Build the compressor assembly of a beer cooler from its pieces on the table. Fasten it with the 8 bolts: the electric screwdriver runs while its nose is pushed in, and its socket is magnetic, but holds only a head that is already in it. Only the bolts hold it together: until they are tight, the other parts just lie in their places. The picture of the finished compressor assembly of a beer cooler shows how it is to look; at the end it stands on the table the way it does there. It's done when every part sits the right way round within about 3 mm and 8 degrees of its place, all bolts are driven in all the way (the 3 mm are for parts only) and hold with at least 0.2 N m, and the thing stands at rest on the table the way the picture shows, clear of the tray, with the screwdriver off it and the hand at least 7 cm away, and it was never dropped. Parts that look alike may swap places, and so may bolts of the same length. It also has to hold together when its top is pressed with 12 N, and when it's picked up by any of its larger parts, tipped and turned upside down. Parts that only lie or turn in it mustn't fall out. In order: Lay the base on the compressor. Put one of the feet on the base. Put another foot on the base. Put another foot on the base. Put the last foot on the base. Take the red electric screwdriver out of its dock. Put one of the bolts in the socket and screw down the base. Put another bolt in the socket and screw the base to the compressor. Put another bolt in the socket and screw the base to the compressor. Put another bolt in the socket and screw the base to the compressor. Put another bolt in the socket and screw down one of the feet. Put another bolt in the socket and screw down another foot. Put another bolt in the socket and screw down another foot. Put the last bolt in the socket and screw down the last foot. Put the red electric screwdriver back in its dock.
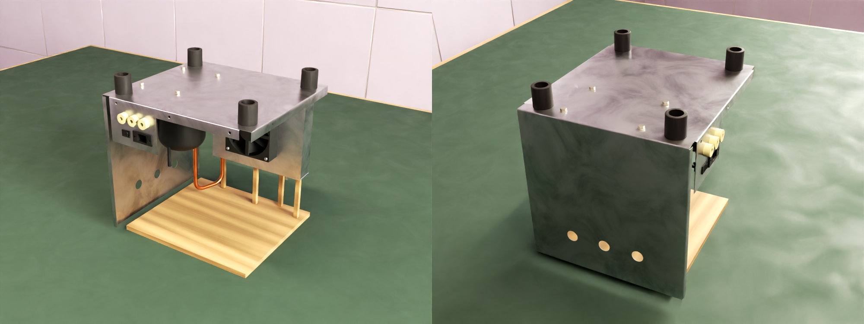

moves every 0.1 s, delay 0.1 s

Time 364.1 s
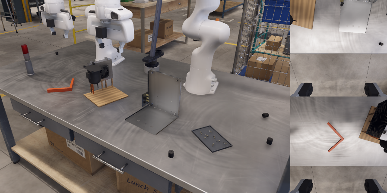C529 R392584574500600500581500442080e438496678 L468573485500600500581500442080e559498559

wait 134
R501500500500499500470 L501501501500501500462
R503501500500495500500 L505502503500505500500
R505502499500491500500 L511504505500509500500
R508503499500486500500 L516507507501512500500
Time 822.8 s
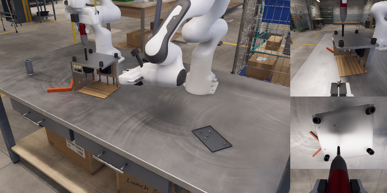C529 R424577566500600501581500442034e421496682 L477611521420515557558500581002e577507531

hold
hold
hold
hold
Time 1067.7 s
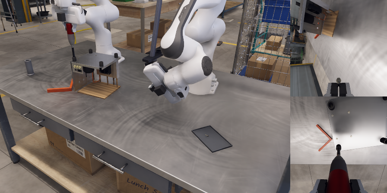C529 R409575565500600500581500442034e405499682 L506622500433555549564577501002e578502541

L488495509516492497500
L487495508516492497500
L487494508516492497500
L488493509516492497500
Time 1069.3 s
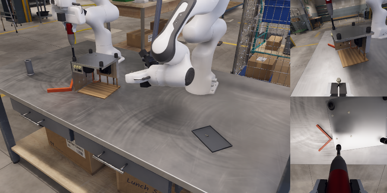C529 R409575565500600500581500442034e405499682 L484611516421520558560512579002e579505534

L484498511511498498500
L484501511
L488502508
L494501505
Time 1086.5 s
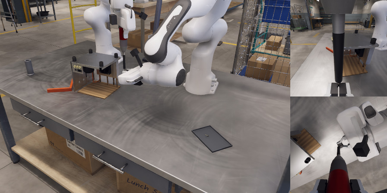C529 R477570521500600500547500412034e456510639 L477611521420516558559500581002e578507530

R500501501500448500500
R500500500500448500500
R500500500500453500500 L500500500
R500499500500488500500
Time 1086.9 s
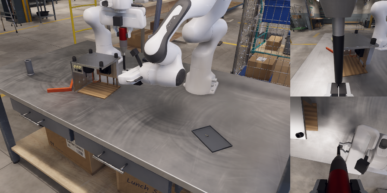C529 R477571522500600501596500471034e454510639 L477611521420516558559500581002e578507530

R500499500500529500500
R500500500500550500500e508502501
R501500500500553500500
R501500499500552500500
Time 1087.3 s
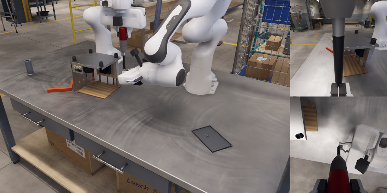C529 R477571522500600501587501450034e455510639 L476611521420516558559500581001e578507530

R500500499500549500500
R500500500500532500500
R500500500500512499500
hold
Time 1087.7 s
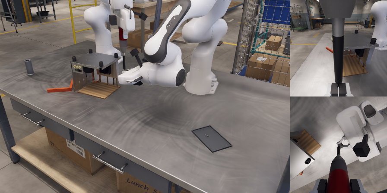C529 R477571521500600501536501407034e457511639 L476611521420516558559500581001e578507530

hold
hold
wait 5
R501500500500500500500
hold
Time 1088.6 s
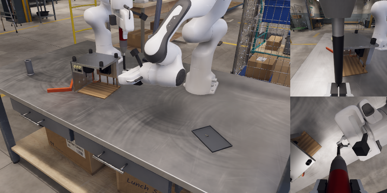C529 R477571521500600501535501406034e457511639 L477611521420516558559500581002e578507530

hold
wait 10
L500500500500500500514
L500500500500500500510
hold
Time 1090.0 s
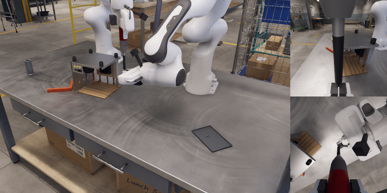C529 R477571521500600501535501406034e457511639 L477611521420516558559500581002e578507530

R499499500
hold
hold
R500497500
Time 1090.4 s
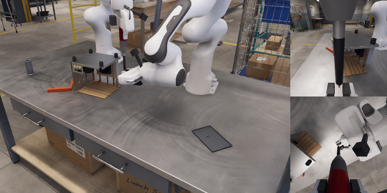C529 R477571521500600501535500406034e457511639 L477611521420516558559500581012e578507530

R500493500
R500490500
R500490500
R500493500
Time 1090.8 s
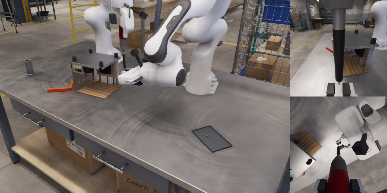C529 R477569521500600501535500406034e457510639 L477611521420516558559500581012e578507530

hold
hold
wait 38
R500498500
R498493502500499500500 L507499495
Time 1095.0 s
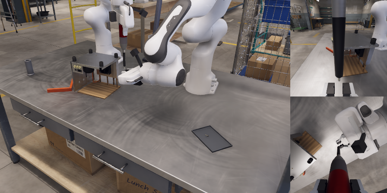C529 R477567521500600501535501406034e456510639 L477611521420516558559500581012e578507530

R494487505500497500500 L515498490498500501500
R483488512500491500500e489489514 L518500488492501502500
R473495520500486500500 L516504490486503503500
R467499525500483500500 L514506491483504504500
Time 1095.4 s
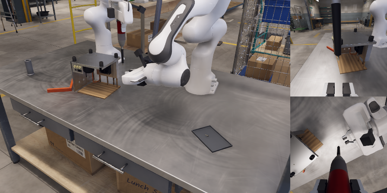C529 R474564524500600501542500409034e454508642 L481611518420518557559505581012e579506533

R467498527500482500500 L513507491482504504500
R468497527501482500500 L513507492482504504500
R467497527501483500500 L514507492483505504500
R467498527500483500500 L514507492483505503500e500497507
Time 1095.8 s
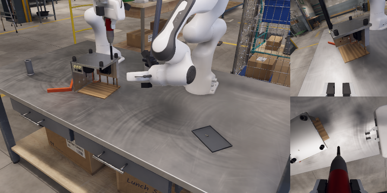C529 R460563535500600500564500424034e440500653 L487613514422527556562530572012e578504536

R469500525500484500500 L514506491483505503500
R479504517501489500500 L513506491483506503500
R488507509501494500500 L513507491483507503500
R496506503 L514507491483507503500
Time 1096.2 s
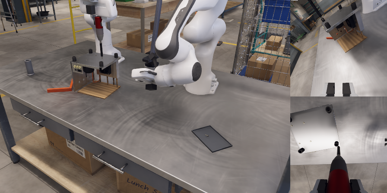C529 R448564545500600500580500440034e426497662 L494616510425537554566550556012e578502539

L515507491483507503500
R500499500500500501500 L515507491483508503500
L514506492483508503500
L514506492484508503500
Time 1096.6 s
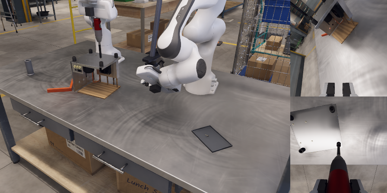C529 R447566546500600501581501442034e426497663 L500619506429547552567566533012e577501542

L514506492484509502500
L514506491484509502500
L514506491485510502500
L514507491485510502500
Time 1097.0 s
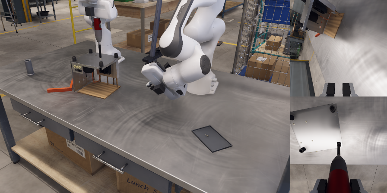C529 R447566546500600501581501442034e426497663 L506622503433556549567574507012e575500544

L514507491485510502500
L514507492485511501500
L515506491485511501500
L514506492485511501500
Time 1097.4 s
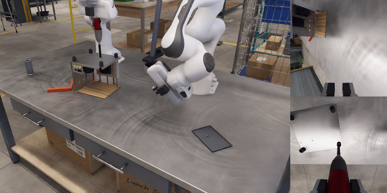C529 R447566546500600501581501442034e426497663 L512625499438564545563575479012e576500545

L515506492486511501500
L514506492486512501500
L515506491486513501500
L514507491487513501500e506501497
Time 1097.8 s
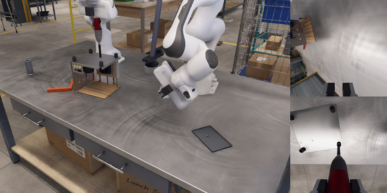C529 R447566546500600501581501442034e426497663 L518628495444572541555569452012e575500546

L513507491487513501500
L513507492487513500500
L514507492487513500500
L515506491488513500500
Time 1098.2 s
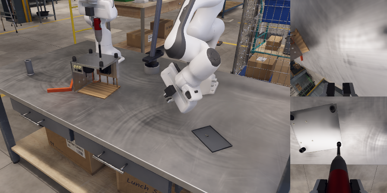C529 R447566546500600501581501442034e426497663 L524630491451579536541558429012e577500545

L516506491488514499500
L515506491488515499500
L514507491489515499500
L514507491489514499500
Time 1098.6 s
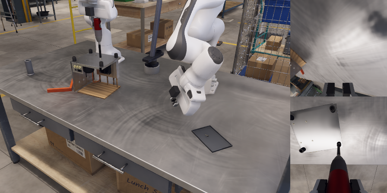C529 R447566546500600501581501442034e426497663 L531633487458585531524543413012e578500544

L514506491489514499500
L513506491490515499500
L514506491490516498500
L514506491490516498500
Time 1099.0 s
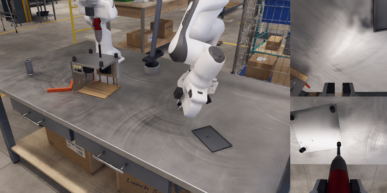C529 R447566546500600501581501442034e426497663 L537636483465590525503528404012e580501542

L514506491490516498500
L514506491491515497500e508503495
L514506491491516497500
L514506491491516497500
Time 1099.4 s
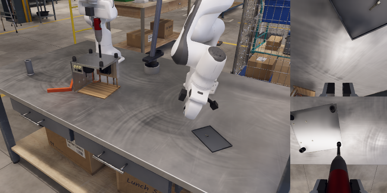C529 R447566546500600501581501442034e426497663 L543639478473594520480514403012e583502540

L514506491492516497500
L514506491493516497500
L515506491493517497500
L515506492493517496500
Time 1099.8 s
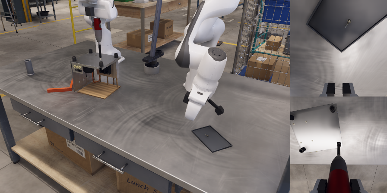C529 R447566546500600501581501442034e426497663 L549641474481597514456504410012e585504538

L515506492493516496500
L514506492493517496500
L515506492494517495500
L515506492494517495500
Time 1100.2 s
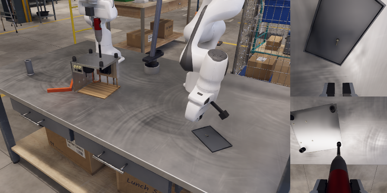C529 R447566546500600501581501442034e426497663 L555644471489599507434498425012e587505536

L515505492495516495500
L514508492496515495500
L512511493496513495500
L508516496498508497500
